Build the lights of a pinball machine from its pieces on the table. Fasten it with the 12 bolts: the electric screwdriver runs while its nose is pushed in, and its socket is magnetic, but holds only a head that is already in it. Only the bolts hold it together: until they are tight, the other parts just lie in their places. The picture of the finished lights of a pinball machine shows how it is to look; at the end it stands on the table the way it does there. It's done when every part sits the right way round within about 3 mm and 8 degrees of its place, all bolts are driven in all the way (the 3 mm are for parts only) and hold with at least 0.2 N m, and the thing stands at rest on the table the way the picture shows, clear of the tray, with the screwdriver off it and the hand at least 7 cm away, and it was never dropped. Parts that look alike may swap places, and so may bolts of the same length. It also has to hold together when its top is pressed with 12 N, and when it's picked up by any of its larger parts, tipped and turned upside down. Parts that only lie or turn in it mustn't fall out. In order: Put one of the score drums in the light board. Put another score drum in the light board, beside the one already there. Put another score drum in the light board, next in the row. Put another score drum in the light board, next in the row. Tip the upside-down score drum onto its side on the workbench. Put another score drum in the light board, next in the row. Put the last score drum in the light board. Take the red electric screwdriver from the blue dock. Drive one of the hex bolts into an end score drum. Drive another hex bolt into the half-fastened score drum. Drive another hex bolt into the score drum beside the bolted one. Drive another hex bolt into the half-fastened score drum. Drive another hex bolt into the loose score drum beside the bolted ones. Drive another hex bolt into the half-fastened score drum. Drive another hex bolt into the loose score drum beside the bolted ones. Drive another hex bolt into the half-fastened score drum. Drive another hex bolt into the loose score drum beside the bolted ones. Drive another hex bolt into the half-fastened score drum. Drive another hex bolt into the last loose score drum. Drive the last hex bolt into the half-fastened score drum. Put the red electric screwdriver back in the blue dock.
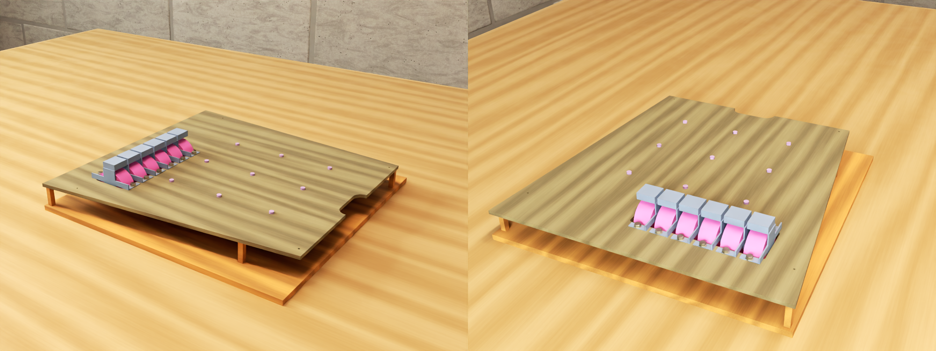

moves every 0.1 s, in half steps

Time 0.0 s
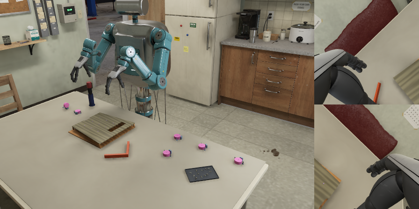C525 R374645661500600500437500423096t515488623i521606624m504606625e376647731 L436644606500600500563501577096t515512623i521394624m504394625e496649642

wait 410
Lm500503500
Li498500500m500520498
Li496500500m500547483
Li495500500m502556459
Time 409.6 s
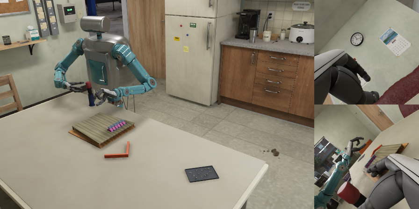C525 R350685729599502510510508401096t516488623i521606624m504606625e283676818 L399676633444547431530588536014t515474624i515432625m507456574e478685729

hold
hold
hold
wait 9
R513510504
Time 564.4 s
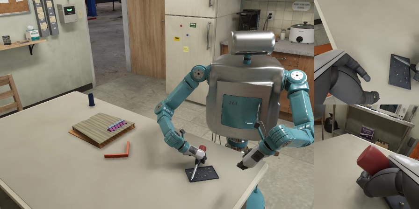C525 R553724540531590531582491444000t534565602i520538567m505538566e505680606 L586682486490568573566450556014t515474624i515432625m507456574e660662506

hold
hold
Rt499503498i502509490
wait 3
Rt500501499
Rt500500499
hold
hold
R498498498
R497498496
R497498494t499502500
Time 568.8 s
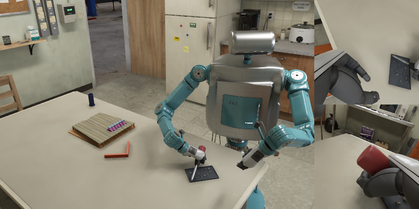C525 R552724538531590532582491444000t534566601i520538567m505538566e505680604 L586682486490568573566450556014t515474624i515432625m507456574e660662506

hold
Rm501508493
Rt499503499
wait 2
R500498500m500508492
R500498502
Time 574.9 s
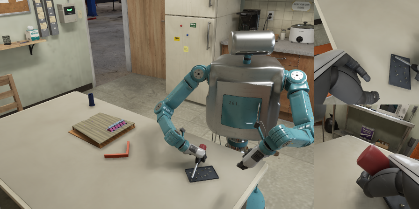C525 R553723540531590532582491443000t535565602i520538567m505538566e504680606 L586682486490568573566450556014t515474624i515432625m507456574e660662506

Rm500508493
Rt500501499
hold
hold
hold
Rt499502499
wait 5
Rt498503498
hold
hold
Ri501509491
hold
Rt499503498
Rm500508492
hold
hold
hold
hold
Rt500503498
R506498497500504500500
R518500489500516500500
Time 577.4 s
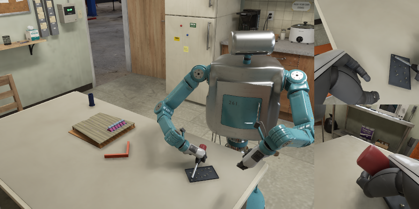C525 R553723540532589532581491443000t534565602i520538567m505538566e505680606 L586682486490568573566450556014t515474624i515432625m507456574e660662506

R531504481498528500500
R538504473498534500500
R537504469498534500500
R533504470498532500500
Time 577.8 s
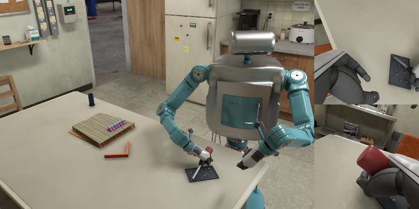C525 R561724534538590524566491426000t535565602i520538567m505538566e508683609 L586682486490568573566450556014t515474624i515432625m507456574e660662506

R526502473498526500500t499504498
R512502486500516500500
R503500495
hold
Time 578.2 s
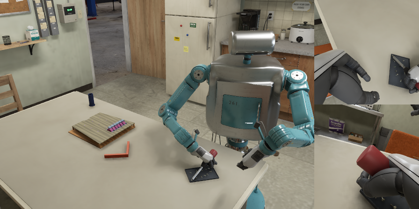C525 R564724531540590518556491418000t535565602i520538567m505538565e510685609 L586682486490568573566450556014t515474624i515432625m507456574e660662506

hold
hold
Rt499503497m501508492
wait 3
Ri501509490m500508493
hold
Rt499503499
hold
hold
Rt499503498
hold
hold
Ri502509490
hold
hold
Rt499502499
Rt500501500
Rt500500499
Rt500500499
hold
R498498498
R495498497t499502500
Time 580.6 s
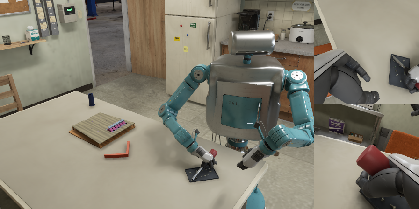C525 R564724530540590518557491418000t535564602i520538567m506538566e510685609 L586682486490568573566450556014t515474624i515432625m507456574e660662506

R495498497m500508493
R497498496
R497498496t499502499
R497498496
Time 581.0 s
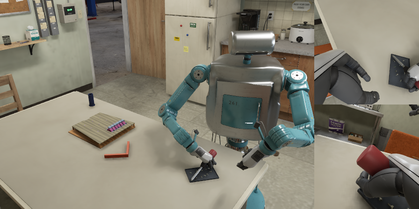C525 R563724530540590518556491418000t535564603i520538567m506538566e510685609 L586682486490568573566450556014t515474624i515432625m507456574e660662506

Rt499503498
R498498498i501509490
R498496498
R498496498t499503498
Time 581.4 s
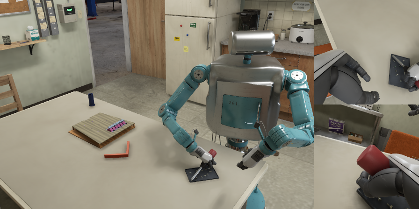C525 R563724530540590518556491418000t535565602i520538567m506538566e510685608 L586682486490568573566450556014t515474624i515432625m507456574e660662506

R498496498
R500496498t499503497
hold
hold
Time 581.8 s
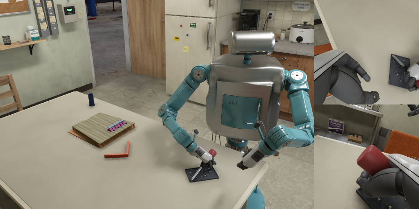C525 R563723529541589518556491418000t534565601i520538567m505538566e510685608 L586682486490568573566450556014t515474624i515432625m507456574e660662506

R498500500
hold
Rt499503499
R500500500
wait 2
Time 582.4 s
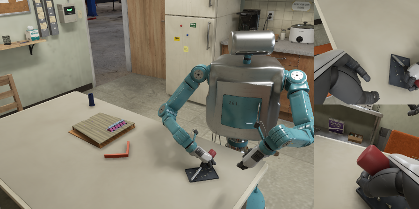C525 R563724529541589518556491418000t534565602i520538567m505538566e510685608 L586682486490568573566450556014t515474624i515432625m507456574e660662506

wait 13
Rm500508492
hold
Rt499503497
hold
hold
hold
hold
Rt499503499
hold
hold
hold
hold
Ri501509491
hold
hold
hold
hold
hold
hold
hold
hold
hold
Ri502509490
hold
hold
hold
hold
hold
hold
hold
R500496500
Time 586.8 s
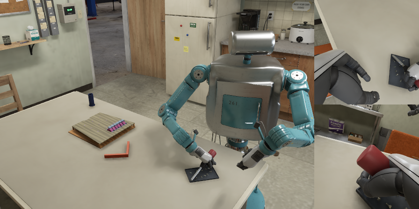C525 R563724529541589519556491418000t534565602i520538567m505538566e510685608 L586682486490568573566450556014t515474624i515432625m507456574e660662506

R505488505
R507474507500500498500
R510460498506504489500
R512448486513508482500
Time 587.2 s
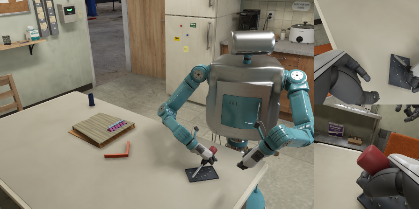C525 R565717530546586520554491416000t534565602i520538567m505538566e509684608 L586682486490568573566450556014t515474624i515432625m507456574e660662506

R512442478516510475500
R510438474515510471500
R506438475517510471500
R500438474517512471500
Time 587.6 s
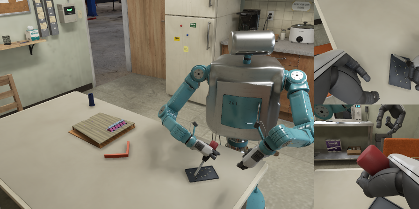C525 R567704524565572526546491412000t534565602i520538567m505538566e510684603 L586682486490568573566450556014t515474624i515432625m507456574e660662506

R500440474517512471500i501509490
R497442472517512471500
R495444468517512471500
R494446466517512471500
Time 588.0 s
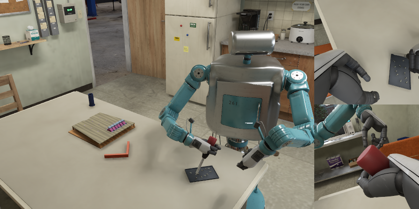C525 R567691518581552528536494407000t534565602i520538567m505538566e511684597 L586682486490568573566450556014t515474624i515432625m507456574e660662506

R492450465518512473500
R490452465518512473500
R486454466517512471500
R484456466517512471500
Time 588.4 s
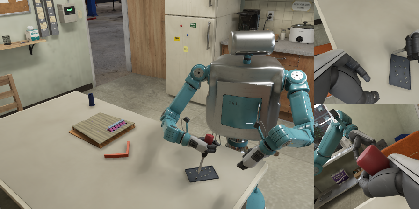C525 R565680511592528526527500404000t534565602i520538567m505538566e513684592 L586682486490568573566450556014t515474624i515432625m507456574e660662506

R484456464518512473500
R484456464518512473500
R482462465516512473500
R481470469512510478500
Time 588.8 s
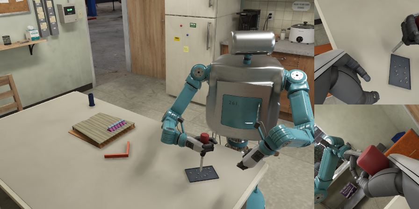C525 R561670503598505520520507402000t534565602i520538567m505538566e514684588 L586682486490568573566450556014t515474624i515432625m507456574e660662506

R489482484508506486500
hold
hold
hold
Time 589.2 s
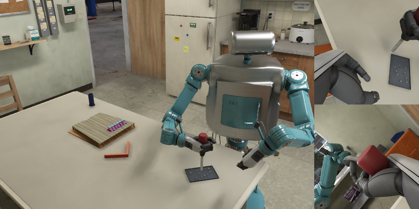C525 R560669501598501518518509402000t534565602i520538567m505538566e515684587 L586682486490568573566450556014t515474624i515432625m507456574e660662506

Rt499503497
hold
hold
hold
Rt499503499
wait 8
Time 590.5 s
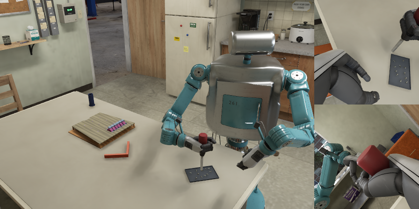C525 R560669502598501518518509402000t534565602i520538567m505538566e515684587 L586682486490568573566450556014t515474624i515432625m507456574e660662506

hold
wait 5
Rt500503498 B500499499
B498493495
B495482488
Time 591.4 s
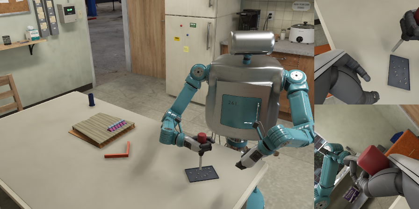C525 R558669503598501517517509402000t535565602i520538567m505538566e514684588 L583682487490568573566450555014t515474624i515432625m507456574e659662506

Rt499503498 B492468479
B489457470
B487449464
B485444461
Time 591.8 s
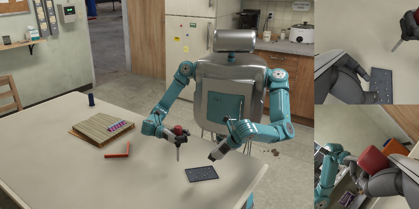C525 R531669521600501508508509401000t535565602i520538567m505538566e498684607 L555682503498568574571450549014t515474624i515432625m507456574e635662514

B484442460
Ri502509490 B485443461
B487448465
B489456470
